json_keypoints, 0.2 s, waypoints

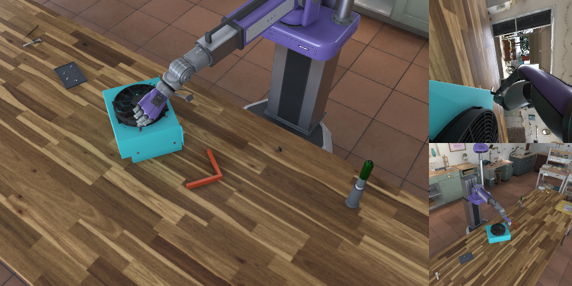R 802 -159 184, 35 -54 -76, 91 37 16, 0, tips 15 42 123, 17 55 121, 7 33 71, -8 29 64, -17 31 57. Base. Camera 1494 657 1344, -51 -37 -77, -59 81 0
{"arm": {"points": [760.3, -94.4, 276.1, 793.3, -163.0, 182.8, 811.6, -155.6, 186.0], "thumb": [15.0, 41.9, 122.7], "index": [16.9, 54.9, 120.7], "middle": [6.8, 33.3, 71.4], "ring": [-7.7, 29.1, 64.5], "little": [-16.7, 31.2, 56.7]}, "base": [0.0, 0.0, 0.000]}

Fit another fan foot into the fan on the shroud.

{"arm": {"points": [783.4, -112.3, 276.3, 800.9, -192.5, 188.1, 820.2, -187.3, 189.5], "thumb": [18.0, 53.8, 117.7], "index": [17.8, 47.4, 118.9], "middle": [7.0, 32.7, 69.9], "ring": [-8.0, 29.1, 63.5], "little": [-16.2, 31.3, 57.5]}, "base": [0.1, 0.1, 0.000]}
